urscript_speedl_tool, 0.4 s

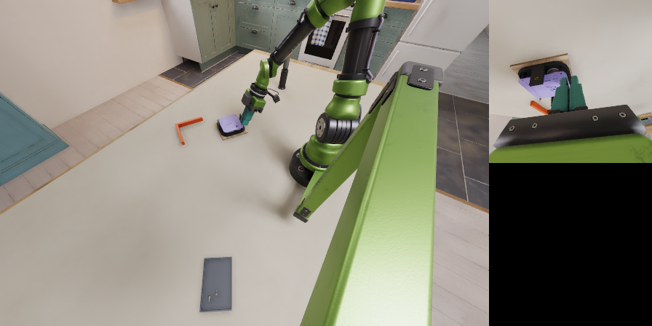R 0 465 558, -38 91 -18, 38 -2 -92, 7. Camera 1297, 0 81 59, 100 0 0

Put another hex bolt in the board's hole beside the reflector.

speedl(in_tool([0.035, -0.035, 0.030, 0.00, -0.02, 0.00]), a=5)
rq_move(235)
